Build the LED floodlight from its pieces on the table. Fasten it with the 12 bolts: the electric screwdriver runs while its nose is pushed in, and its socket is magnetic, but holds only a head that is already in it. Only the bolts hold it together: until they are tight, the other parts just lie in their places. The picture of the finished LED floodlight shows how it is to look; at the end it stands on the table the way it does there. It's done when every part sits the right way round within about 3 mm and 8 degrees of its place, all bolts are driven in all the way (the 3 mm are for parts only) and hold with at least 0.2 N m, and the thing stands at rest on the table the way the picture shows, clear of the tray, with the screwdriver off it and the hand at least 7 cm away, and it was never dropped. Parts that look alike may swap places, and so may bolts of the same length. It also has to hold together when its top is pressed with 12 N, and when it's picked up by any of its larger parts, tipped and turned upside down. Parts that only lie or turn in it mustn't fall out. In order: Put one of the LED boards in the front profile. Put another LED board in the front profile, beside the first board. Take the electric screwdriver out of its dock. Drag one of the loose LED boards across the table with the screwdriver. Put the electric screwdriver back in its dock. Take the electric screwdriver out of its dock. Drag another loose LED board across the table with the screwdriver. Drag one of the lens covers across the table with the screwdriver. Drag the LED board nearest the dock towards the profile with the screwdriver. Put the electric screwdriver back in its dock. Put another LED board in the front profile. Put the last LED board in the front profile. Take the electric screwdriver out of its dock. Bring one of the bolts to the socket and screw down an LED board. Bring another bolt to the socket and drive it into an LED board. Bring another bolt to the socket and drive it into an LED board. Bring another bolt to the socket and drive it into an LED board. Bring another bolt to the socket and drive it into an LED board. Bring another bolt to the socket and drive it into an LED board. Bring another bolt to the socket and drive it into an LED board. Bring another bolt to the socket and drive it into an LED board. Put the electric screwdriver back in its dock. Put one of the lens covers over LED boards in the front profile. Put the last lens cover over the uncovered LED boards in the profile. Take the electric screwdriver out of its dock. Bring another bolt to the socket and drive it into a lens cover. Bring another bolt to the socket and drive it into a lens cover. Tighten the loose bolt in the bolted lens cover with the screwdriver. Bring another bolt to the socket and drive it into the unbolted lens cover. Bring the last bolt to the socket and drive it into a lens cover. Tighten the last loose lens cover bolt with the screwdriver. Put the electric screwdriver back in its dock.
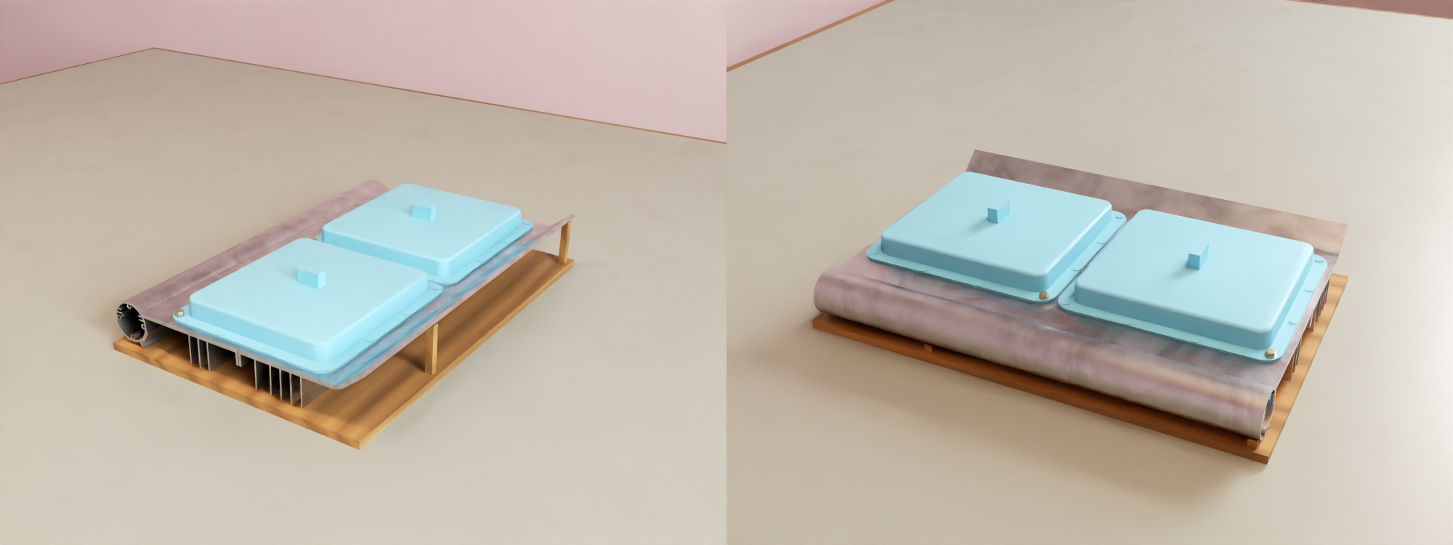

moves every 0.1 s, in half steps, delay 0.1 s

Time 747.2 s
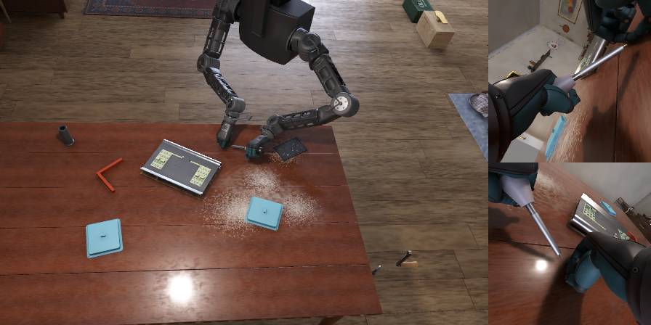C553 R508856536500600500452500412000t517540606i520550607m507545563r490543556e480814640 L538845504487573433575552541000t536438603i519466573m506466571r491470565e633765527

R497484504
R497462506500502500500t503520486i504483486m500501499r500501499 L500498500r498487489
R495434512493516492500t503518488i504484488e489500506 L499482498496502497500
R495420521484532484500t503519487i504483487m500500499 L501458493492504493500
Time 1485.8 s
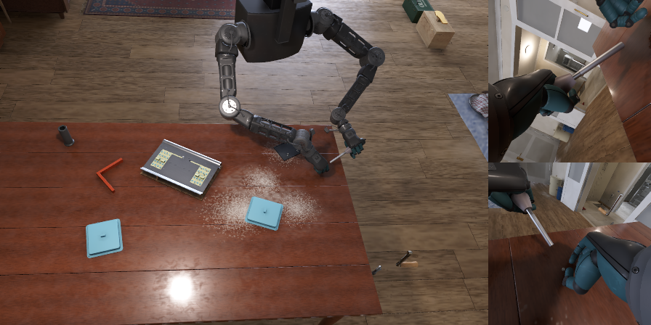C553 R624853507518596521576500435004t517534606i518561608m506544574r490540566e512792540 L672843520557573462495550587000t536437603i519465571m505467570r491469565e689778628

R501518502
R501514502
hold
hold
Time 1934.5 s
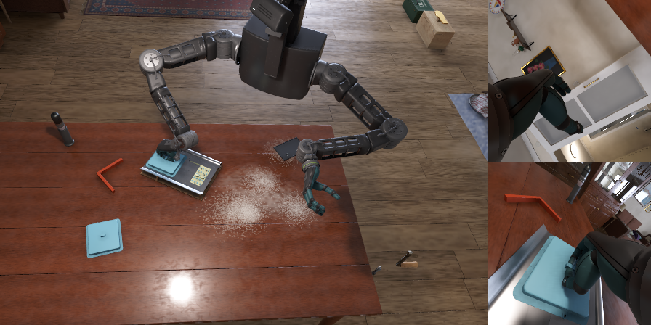C553 R439843501495600502410495544000t517533606i519554608m506543574r490540566e426750555 L597765403569501428572501569075t515498625i521408626m504408626r487407622e668755481

Rm500500497
Ri500497499m500500497r500500497
Rt500503500m500500497r500500497
Ri500496499m500500497
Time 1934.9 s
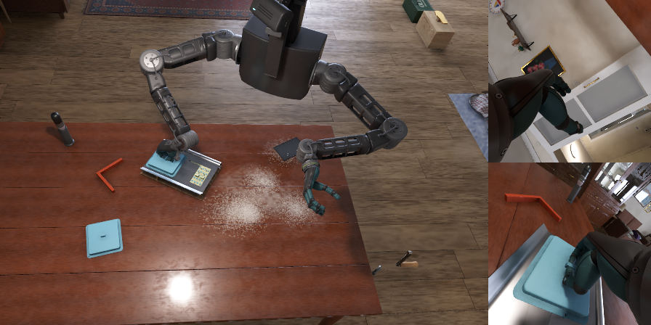C553 R440843501495600502410495544000t518535605i519555607m506543570r490540562e426750555 L597765403569501428572501569075t515498625i521408626m504408626r487407622e668755481

Rm500500497r500501497
Rm500500497
Rt500503499r500501498
Rm500501498r500501499
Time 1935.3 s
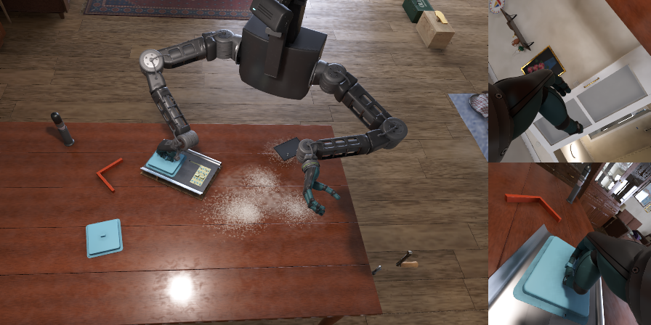C553 R439843501495600502410495544000t518535606i519554608m506543566r490541558e426750555 L597765403569501428572501569075t515498625i521408626m504408626r487407622e668755481

Rr500501499
Ri501497498
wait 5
R503502501e503494494
R505500502
R505498502t500504499
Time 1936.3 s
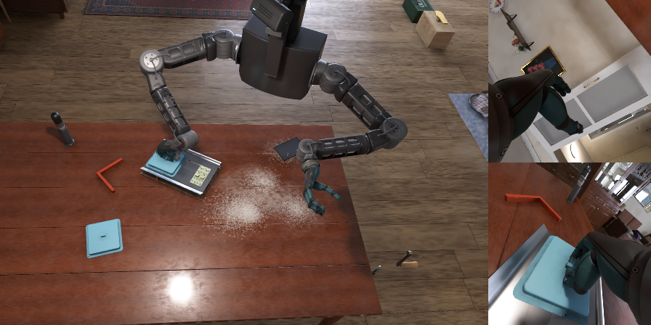C553 R440843502495600502410495544000t517536606i519554607m506544565r490542557e426749554 L597764403569500428572501569075t515498625i521408626m504408626r487407622e668754481

R503492501i500497499
R500484500
R499478498i500496498
Rt501504498
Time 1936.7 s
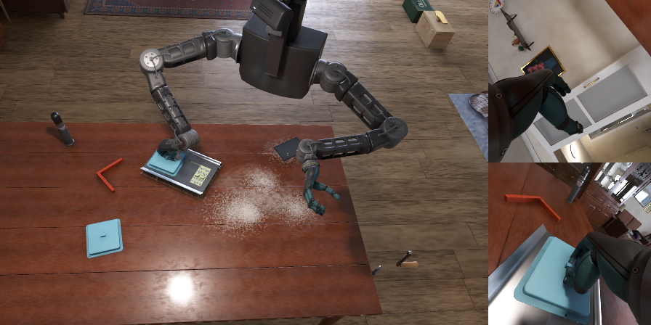C553 R440841502495600502410495544000t517536606i519554608m506544565r490542557e426748555 L597765403569500428572501569075t515498625i521408626m504408626r487407622e668754481

hold
R501500502
hold
hold
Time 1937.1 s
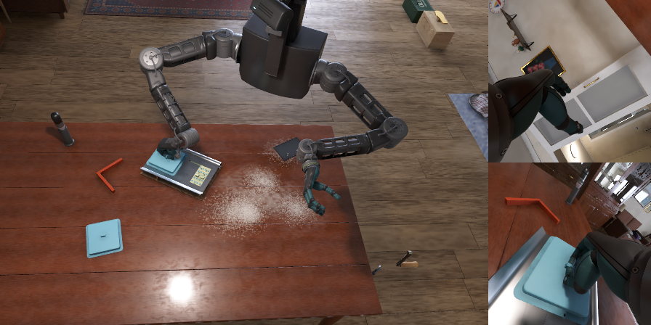C553 R440840502495600502410495544000t517536606i519554608m506544565r490542557e426747555 L597765403569500428572501569075t515498625i521408626m504408626r487407622e668754481

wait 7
R500494500
R499476498
R499454498
R499430498
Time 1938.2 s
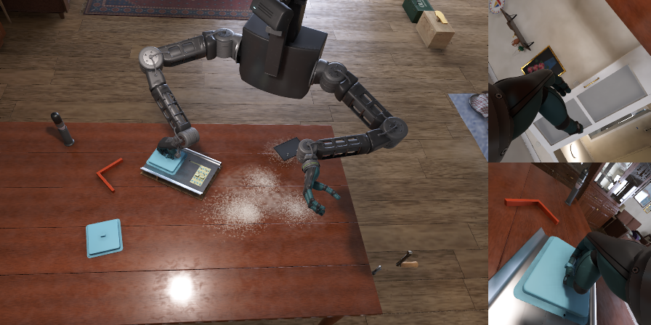C553 R440838502495600502410495544000t517536606i519554608m506544565r490542557e425746556 L597765403569500428572501569075t515498625i521408626m504408626r487407622e668754481

R502414499
R503406501e493460520
R503410501 Le500500500
R500428500e497470515
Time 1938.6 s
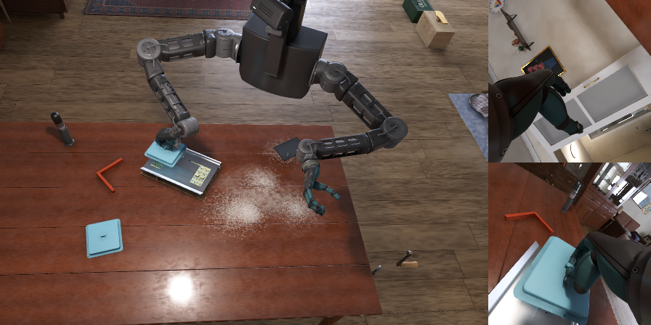C553 R441818502495600502410495544000t517536606i519554608m506544565r490542557e423738562 L597764403569500428572501569075t515498625i521408626m504408626r487407622e667753481

R497450504
R498470501
R500492500
hold
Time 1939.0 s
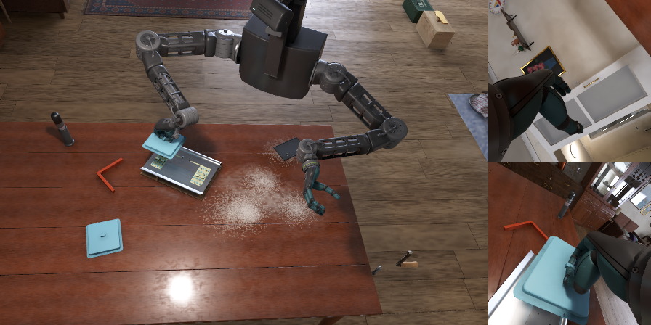C553 R440809502495600502410495544000t517536606i519554608m506544565r490542557e422735564 L597765403569501428572501569075t515498625i521408626m504408626r487407622e668755481

hold
hold
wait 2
B493497498
B479490494
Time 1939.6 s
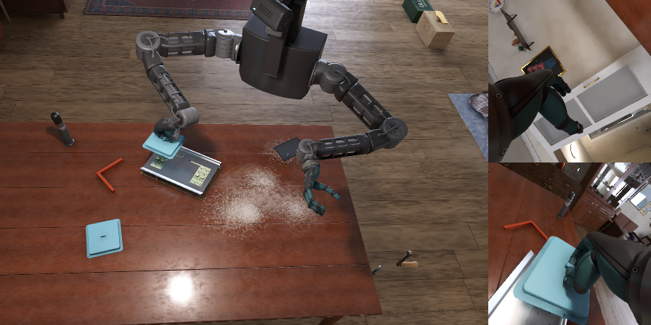C553 R440809502495600502410495544000t517536606i519554608m506544565r490542557e423735564 L597765403569500428572501569075t515498625i521408626m504408626r487407622e668755481

B465483491
Rt500504498 B456479489
B453478488
B457479488
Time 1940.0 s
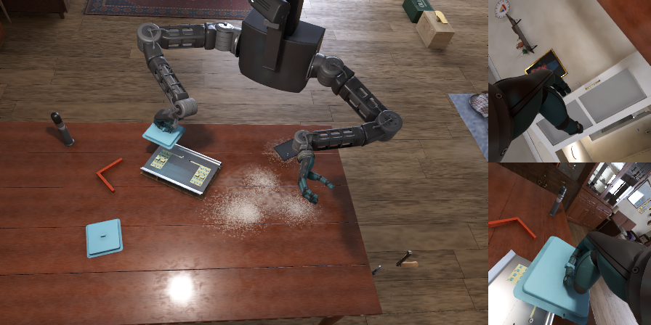C553 R438809519495600503411495546000t517536606i519554608m506544565r490542557e421735581 L592765417567501426574501567075t515498625i521408626m504408626r487407622e664755492

B468483491
B482490495
hold
hold
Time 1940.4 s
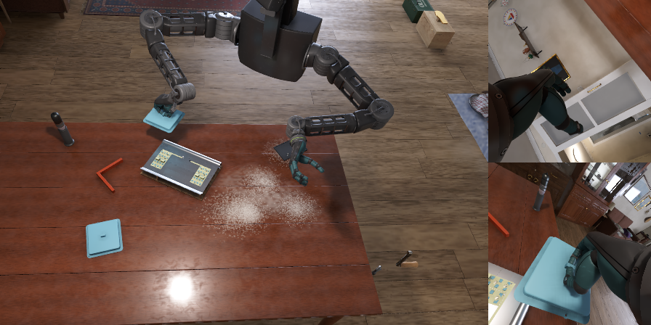C553 R435809540495600503412495548000t517536606i519554608m506544565r490542557e420735602 L586765433565501424576501565075t515498625i521408626m504408626r487407622e661755506

hold
hold
hold
hold
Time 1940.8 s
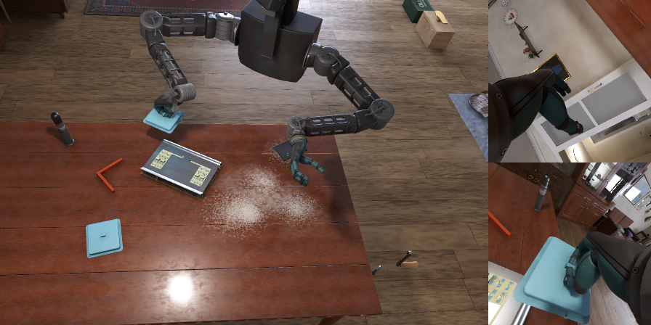C553 R435809538495600502412495548000t517536606i519554608m506544565r490542557e420735601 L587765432565501424576501565075t515498625i521408626m504408626r487407622e661755505

hold
hold
hold
hold
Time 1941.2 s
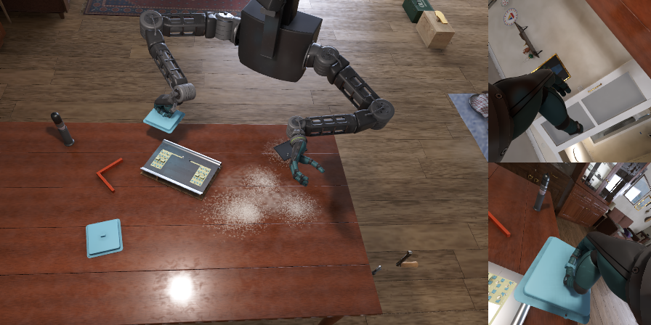C553 R435809538495600503412495548000t517536606i519554608m506544565r490542557e420735601 L587765432565500424576501565075t515498625i521408626m504408626r487407622e661755506

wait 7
R501500497
R505510484502500499500
R512520464504500500500
R521532438505500502500
R530542420507500501500
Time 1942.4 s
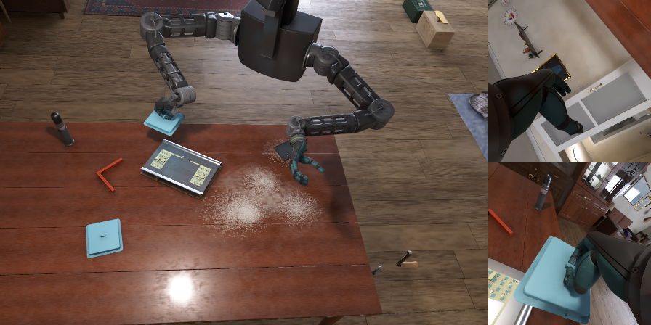C553 R437812533495600505413494548000t517536606i519554608m506544565r490542557e423737591 L587765432565501424576501565075t515498625i521408626m504408626r487407622e661755506

R537544414
R545542414503498501500e554522407
R552540420
R557538424
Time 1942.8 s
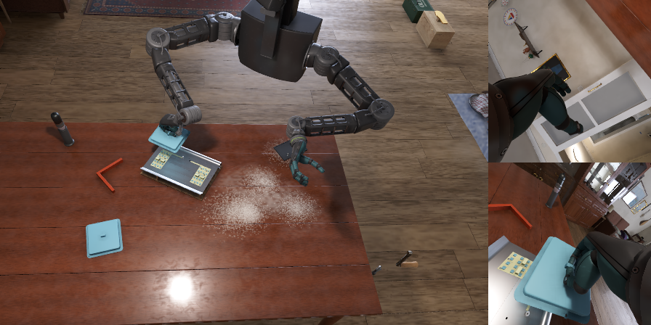C553 R445821515495599509412491547000t517536606i519554608m506544565r490542557e435743571 L587765432565501424576501565075t515498625i521408626m504408626r487407622e661755506

R563532427497498499500
R568530429496496500500
R572526431e572522440
R574524435494498501500
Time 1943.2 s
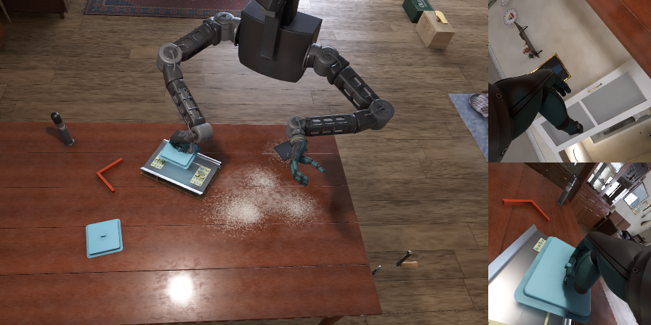C553 R457827501495600508412492546000t517536606i519554608m506544565r490542557e445748560 L587765432565500424576501565075t515498625i521408626m504408626r487407622e661755506

R573522442493496499500
R568526449492496498500
R545536469
R517542486e531522490
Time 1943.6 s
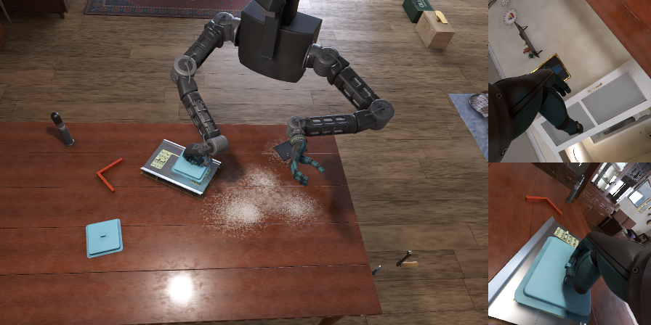C553 R473833488495600504411494545000t517536606i519554608m506544565r490542557e461754550 L587765432565500424576501565075t515498625i521408626m504408626r487407622e661756506

R501530497
hold
R500502500i501495498
hold
